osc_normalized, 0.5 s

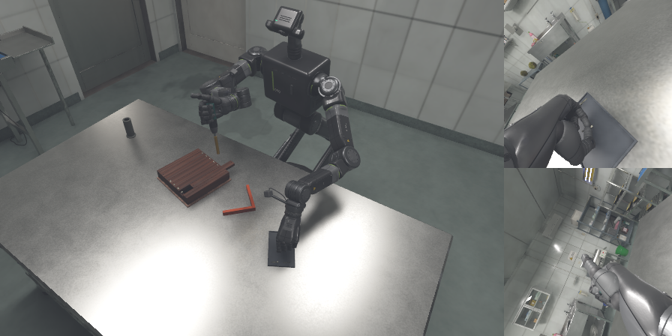R 664 129 431, 69 67 27, 71 -70 -9, 0, tips 65 95 80, 22 43 70, 5 42 70, -12 39 69, -29 46 72. L 651 476 5, 0 0 -100, -90 -43 0, 0, tips 18 -39 106, 19 -52 108, 7 -45 64, -10 -43 57, -22 -41 52. Base. Camera 1242 891 1059, -53 -51 -68, -70 72 1

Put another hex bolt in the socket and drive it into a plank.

[0.000, 0.000, 0.000, 0.000, 0.000, 0.000, 1.00, 0.000, 0.000, 0.000, 0.000, 0.000, 0.000, 0.000, 0.000, 0.000, 0.000, 0.000, 0.000, 0.000, 0.000, 0.000, -0.005, 0.000, -0.019, 0.000, 0.000, 0.000, 1.00, 0.000, 0.000, 0.000, 0.000, 0.000, 0.000, 0.000, 0.000, 0.000, 0.000, 0.000, 0.000, 0.000, 0.000, 0.000, 0.000, 0.000, 0.000]
